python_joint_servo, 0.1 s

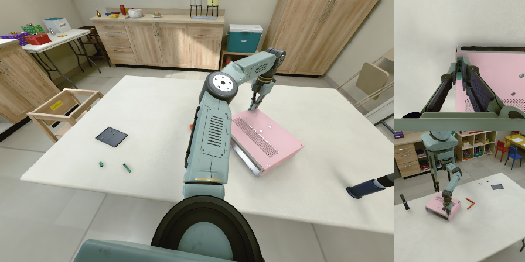R joints -5 106 104 50 69 89 10, 862 -225 121, 0 0 -100, -80 -59 0, 9. Torso joints 611. Base. Camera 233 11 578, 65 9 -75, 13 -99 0
arm.servo_j([-0.090, 1.844, 1.819, 0.880, 1.205, 1.559, 0.179])
arm.gripper.move(0.009)
torso.move(0.611)
base.move(0.000, 0.000, 0.000)

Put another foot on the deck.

arm.servo_j([-0.092, 1.837, 1.821, 0.886, 1.208, 1.550, 0.177])
arm.gripper.move(0.006)
